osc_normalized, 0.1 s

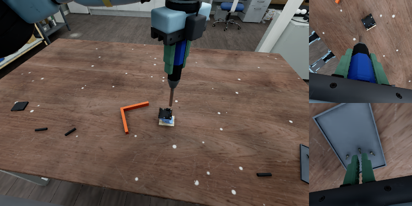R 451 -524 794, 6 -5 -100, 56 83 -1, 7. L 506 1 1071, 0 0 -100, 72 -69 0, 33. Base. Head 8 48. Camera 208 11 1261, 66 9 -74, 14 -99 0

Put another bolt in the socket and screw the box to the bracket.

[0.000, 0.000, -0.010, 0.001, -0.007, 0.000, 0.85, 0.000, 0.000, 0.000, 0.000, 0.000, 0.000, 1.00, 0.000, 0.000, 0.000, 0.000, 0.000]
